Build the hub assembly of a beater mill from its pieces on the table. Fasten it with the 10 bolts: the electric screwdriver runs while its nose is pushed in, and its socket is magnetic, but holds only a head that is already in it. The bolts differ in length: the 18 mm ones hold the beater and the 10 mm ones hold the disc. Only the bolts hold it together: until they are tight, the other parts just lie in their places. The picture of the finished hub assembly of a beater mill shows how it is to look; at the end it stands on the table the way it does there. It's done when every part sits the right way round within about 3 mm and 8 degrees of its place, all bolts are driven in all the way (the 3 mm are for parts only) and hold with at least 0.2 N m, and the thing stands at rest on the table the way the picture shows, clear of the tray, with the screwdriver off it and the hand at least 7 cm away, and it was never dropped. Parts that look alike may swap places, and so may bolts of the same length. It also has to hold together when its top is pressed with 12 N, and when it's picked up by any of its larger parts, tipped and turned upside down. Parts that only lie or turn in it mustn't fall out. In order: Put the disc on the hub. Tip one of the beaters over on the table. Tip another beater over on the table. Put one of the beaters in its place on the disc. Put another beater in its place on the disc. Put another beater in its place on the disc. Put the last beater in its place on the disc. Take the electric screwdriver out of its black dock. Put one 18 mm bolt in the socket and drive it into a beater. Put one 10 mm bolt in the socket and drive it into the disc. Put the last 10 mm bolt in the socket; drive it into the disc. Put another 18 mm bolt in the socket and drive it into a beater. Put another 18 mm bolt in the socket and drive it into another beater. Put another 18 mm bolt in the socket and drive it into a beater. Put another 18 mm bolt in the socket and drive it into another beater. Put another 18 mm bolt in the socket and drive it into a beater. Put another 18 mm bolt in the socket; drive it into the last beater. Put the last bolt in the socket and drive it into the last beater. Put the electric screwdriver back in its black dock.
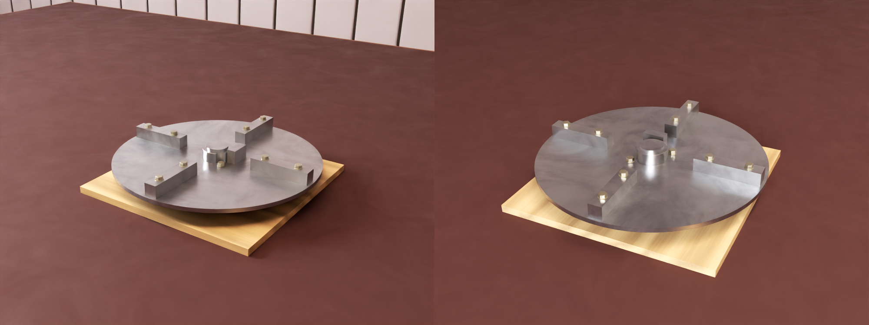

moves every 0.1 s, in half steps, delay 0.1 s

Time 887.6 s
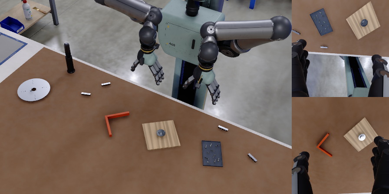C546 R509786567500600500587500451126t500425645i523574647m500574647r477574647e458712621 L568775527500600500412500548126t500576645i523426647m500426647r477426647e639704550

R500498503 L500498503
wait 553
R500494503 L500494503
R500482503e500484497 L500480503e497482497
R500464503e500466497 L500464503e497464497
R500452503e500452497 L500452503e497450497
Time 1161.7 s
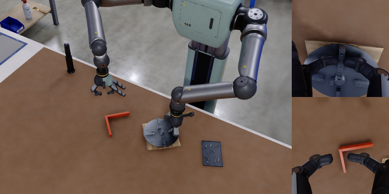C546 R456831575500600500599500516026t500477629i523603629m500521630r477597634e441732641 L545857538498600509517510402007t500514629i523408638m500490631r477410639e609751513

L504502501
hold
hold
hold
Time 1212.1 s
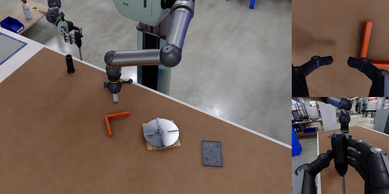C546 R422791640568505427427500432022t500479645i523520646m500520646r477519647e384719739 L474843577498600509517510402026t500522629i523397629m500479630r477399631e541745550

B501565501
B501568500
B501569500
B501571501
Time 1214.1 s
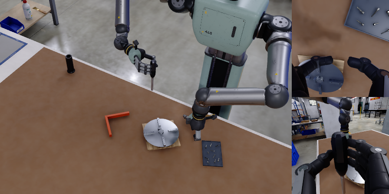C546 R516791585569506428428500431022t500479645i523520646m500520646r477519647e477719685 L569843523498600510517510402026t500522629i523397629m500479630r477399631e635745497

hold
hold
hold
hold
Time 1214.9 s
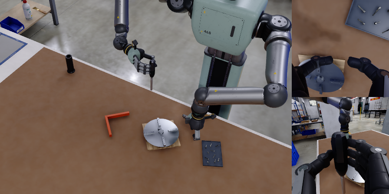C546 R515791586569505428428500431022t500479645i523520646m500520646r477519647e477719685 L568843523498600509517510402026t500522629i523397629m500479630r477399631e635745497

Rt500525489
Rm500485494
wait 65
Ri500485494
hold
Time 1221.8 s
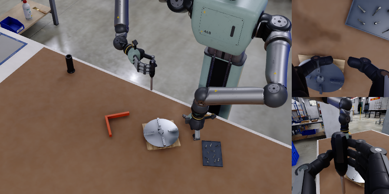C546 R515791586569505428428500431022t500479645i523519646m500519646r477519647e477719685 L568843523498600509517510402026t500522629i523397629m500479630r477399631e635745497

hold
hold
Ri500485495
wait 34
Rr500483493
hold
hold
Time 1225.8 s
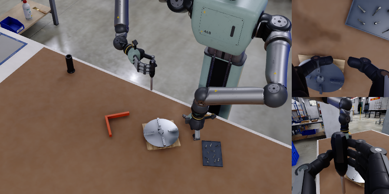C546 R515791586569505428428500431022t500479645i523519646m500519646r477519647e477719685 L568843523498600509517510402026t500522629i523397629m500479630r477399631e635745497

Rt500525490
hold
Rr500484494
Rt500526489
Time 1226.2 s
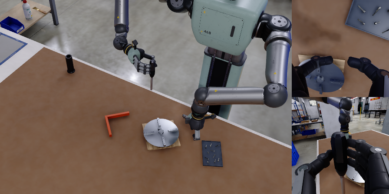C546 R515791586569505428428500431022t500479645i523519646m500519646r477519646e477719685 L568843523498600509517510402026t500522629i523397629m500479630r477399631e635745497

Ri500486495
hold
hold
hold
hold
hold
hold
hold
hold
hold
hold
hold
hold
hold
hold
hold
hold
hold
hold
Rr500485495
hold
Rt500527488
hold
hold
Rm500486495
hold
hold
hold
hold
hold
hold
hold
hold
hold
hold
hold
hold
hold
hold
Rm500487495
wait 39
Rt500527487
hold
Rm500487496r500485495
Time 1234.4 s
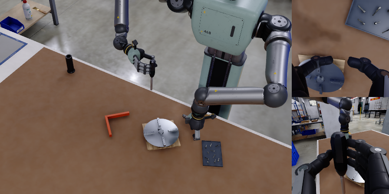C546 R515791586569505428428500431022t500479645i523519646m500519646r477519646e477719685 L568843523498600509517510402026t500522629i523397629m500479630r477399631e635745497

Rt500527488
hold
Rm500486495
Rt500526488
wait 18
R506498500499500501500 L506498500500502500500t500498500m500503500r500498498
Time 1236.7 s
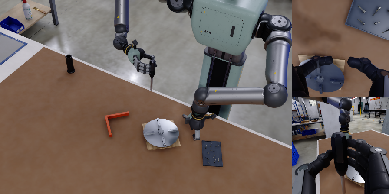C546 R515791586569505428428500431022t500479645i523519646m500519646r477519647e477719685 L568843523498600509517510402026t500522629i523397629m500479630r477399631e635745497

R513498495496500504500 L514498494500506500500t500496500m500505500
R524498490489498509500 L527496487499514501500
R538500484483496515500 L542494479497524500500t500496500m500505500
R550504476476496519500 L557492472496534499500t500496500
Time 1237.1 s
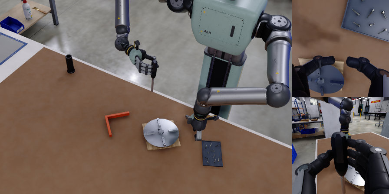C546 R520791583570504428429491430022t500479645i523519646m500519646r477519647e476721683 L573843521499600509507509401018t500519629i523397629m500484630r477400632e639744496

R560508472471496525500 L568490463494542500500
R564512467468494528500 L574492460496546502500t500500499i500501501m500503499r500498498
R566512466468494528500 L570498464496542502500t500499498i500504504m500504498r500501501
R564516465468494528500 L560510472497534500500t500499498i500506505m500504498r500503502
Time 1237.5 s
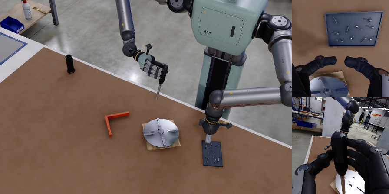C546 R531793577572501430435465433022t500479645i523519646m500519646r477519647e474727680 L586841514501600506479506402013t500517629i523398629m500486630r477400632e649741494

R560524463469494526500 L541524481497524500500t500498499i500506505m500503499r500504503
R559528462468494525500 L522536488497514500500t500499501i500498498m500498502r500497497
R556530459467494526500 L511548494500506500500i500495496m500497502r500494495e494518503
R554532458468496528500 L503550500500502500500
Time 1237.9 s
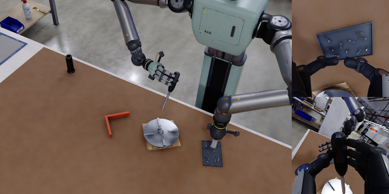C546 R544799569575498433446439442022t500479645i523519646m500519646r477519647e471741673 L594848510501600504464504407010t500516628i523401633m500488630r477402633e656741494

R553536456468496528500 L501544501
R550542456468494528500 L502536504
R547546454468494528500 L500524503
R546550449468494528500e508564433 L501514501
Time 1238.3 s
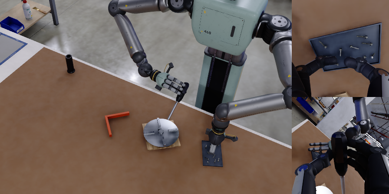C546 R555808560578497437463417458022t500479645i523519646m500519646r477519647e471757662 L593857510502600504463504407012t500516629i523397629m500486631r477397629e654746495

R541550448468496528500
R538550445468496528500
R535550443468494528500
R533548440468494528500
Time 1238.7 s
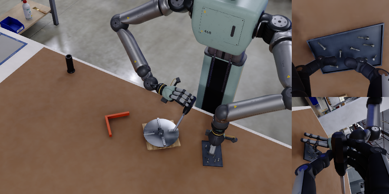C546 R563819548580498441481404479022t500479645i523519646m500519646r477519647e474770648 L593858510501600504463504407012t500516629i523397629m500486631r477397629e654747495

R528546444472496526500
R524538454478498520500
R516524469485498513500
R509512481492498509500
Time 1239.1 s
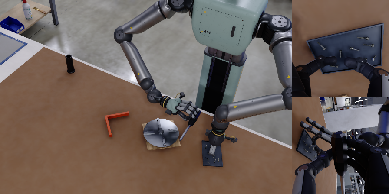C546 R569829536583499444498400499022t500479645i523519646m500519646r477519647e480780632 L593858510501600504463504407012t500516629i523397629m500486631r477397629e654747495

R504504493
hold
R501498501499502501500
hold
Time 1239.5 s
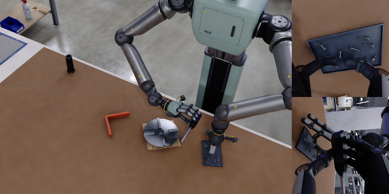C546 R570830535583500444500400500022t500479645i523519646m500519646r477519647e480781631 L593858510501600504463504407012t500516629i523397629m500486631r477397629e654747495

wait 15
Lt500499500
L501502501m500501500
L501504501t500497499i500501501m500503499r500501501
L501510501500498500500i500504504m500504498r500504504
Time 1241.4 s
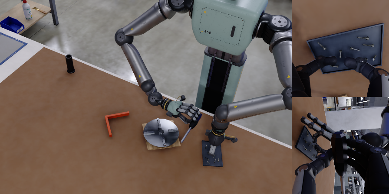C546 R570830535583500444501400500022t500479645i523519646m500519646r477519647e480781631 L593858510501600504463504407011t500515629i523397629m500487631r477397629e654747495

L500514503t500497499i500506505m500504498r500506505
L502514504i500506505r500506505
L503512503i500505504r500505504
L501508501t500498499i500506504m500502500r500506504
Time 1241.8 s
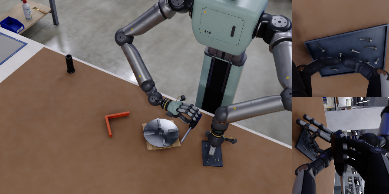C546 R570830535583500444501400500022t500479645i523519646m500519646r477519647e480781631 L593861510502600504464504407004t500513628i523403634m500491629r477403634e653749496

L500506500
Li500504503r500504503
Lt500501501i500490492m500498502r500490492
hold
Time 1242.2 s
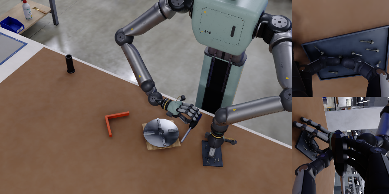C546 R570830535583500444501400500022t500479645i523519646m500519646r477519647e480781631 L593863510501600504464504407002t500511627i523408637m500492629r477408637e653750496

hold
hold
Le516530507
hold
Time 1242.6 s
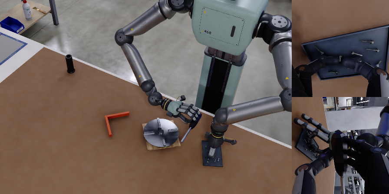C546 R570830535583500444501400500022t500479645i523519646m500519646r477519647e480781631 L593863510501600504464504407005t500512628i523398630m500490630r477398630e653750496

L504500501
hold
R500498503 L500500503
hold
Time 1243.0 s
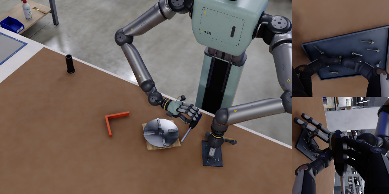C546 R570830535583500444501400500022t500479645i523519646m500519646r477519647e480781632 L593863510501600504464504407005t500512628i523398629m500490631r477398629e655754497

L501502501
hold
Lt500500501
hold
Ri500485494
Lm500499500
hold
Lt500501502
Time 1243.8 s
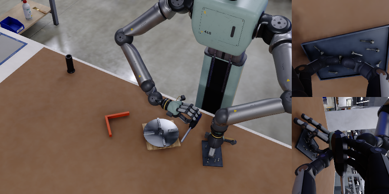C546 R570830535583500444501400500022t500479645i523519646m500519646r477519647e480781632 L593863510501600504464504407005t500512628i523398629m500490630r477398629e655754497

Re498496490 Le512526508
hold
hold
Lt500498501m500503500
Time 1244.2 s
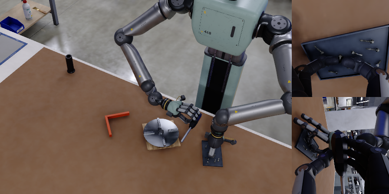C546 R570830535583500444501400500022t500479645i523519646m500519646r477519647e480780631 L593863510501600504464504407005t500511629i523398629m500489630r477398629e657757498

L503500503t500496500m500505500
hold
Lt500496500m500505500
Lt500500499m500502499
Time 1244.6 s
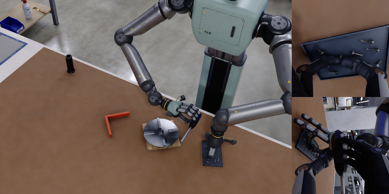C546 R570830535583500444500400500022t500479645i523519646m500519646r477519647e480780631 L593863510501600504464504407000t500508629i523398629m500493631r477398629e657757498

Lt500499499i500504504m500504497r500504504
Li500506505r500506505
Lt500498499m500504498
Li500506505r500506505
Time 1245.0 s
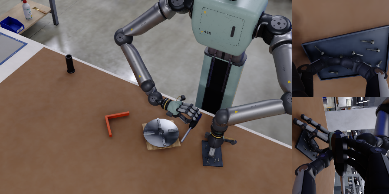C546 R570830535583500444501400500022t500479645i523519646m500519646r477519647e480780631 L593863510501600504464504407000t500509628i523403634m500494630r477403634e657757498

Li500506505r500506505
Li500507505r500507505
Li500503502r500503502e509524508
hold
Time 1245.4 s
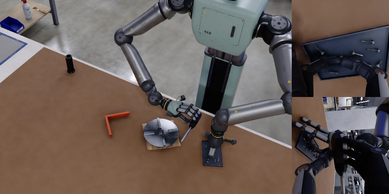C546 R570830535583500444500400500022t500479645i523519646m500519646r477519647e480780631 L593863510501600504464504407000t500509628i523408638m500494630r477408638e657758499

Li500502501r500502501
L503498500i500503502r500503502
L501496501i500504502r500504502
L500490500i500504502r500504502
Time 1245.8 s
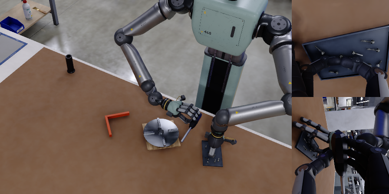C546 R570830535583500444501400500022t500479645i523519646m500519646r477519647e480780631 L594863510502600504464504407000t500509628i523409638m500494630r477409638e658759499

L500484500i500504502r500504502
Rt500526489 L501480501i500504502r500504502
L501480501
L501486501
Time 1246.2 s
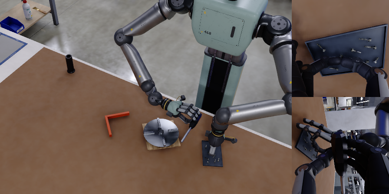C546 R570830535583500444501400500022t500479645i523519646m500519646r477519647e480780631 L594859510501600504464504407000t500509628i523414641m500494630r477414641e659758498

L500490503
Lt500497499
hold
hold
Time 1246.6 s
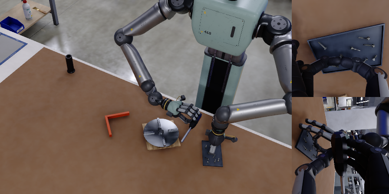C546 R570830535583500444501400500022t500479645i523519646m500519646r477519647e480780631 L593858510501600504464504407000t500508629i523415641m500494630r477415641e659757498

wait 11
Ri500485495
Lt500498498
hold
Rt500527488
hold
L501496501
L501490501
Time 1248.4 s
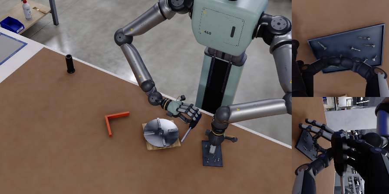C546 R570830535583500444501400500022t500479645i523519646m500519646r477519647e480780631 L593858510501600504464504407000t500508628i523415641m500494630r477415641e659757498

L501478501
L500466500e496468490
L500458500500498500500e491452486
L497452497e491446486
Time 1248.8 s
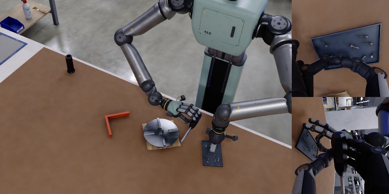C546 R570830535583500444501400500022t500479645i523519646m500519646r477519647e480780631 L593854510501600504464504407000t500508628i523415641m500494630r477415641e659754497

L497450489500494500500
L492452473500486500500m500503499e494460492
L488458455500476500500e487452490
L480462434499468499500
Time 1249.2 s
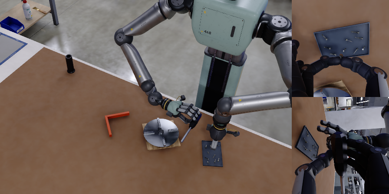C546 R570830535583500444501400500022t500479645i523519646m500519646r477519647e480781631 L592843506501600504472504404000t500508628i523415641m500494630r477415641e657741494

L477466423497464500500
L478468421497460500500e483480498
L480470420497460500500e474472498
L477470420497460500500e465468499
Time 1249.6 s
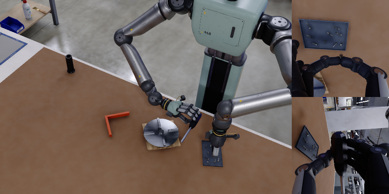C546 R570830535583500444501400500022t500479645i523519646m500519646r477519647e479781631 L588837491500600502496502400000t500508628i523415641m500494630r477415641e655737494

L476472421497460500500e460468501
L480476431497466500500e459470502
L483478442497472500500
L488482458497480500500
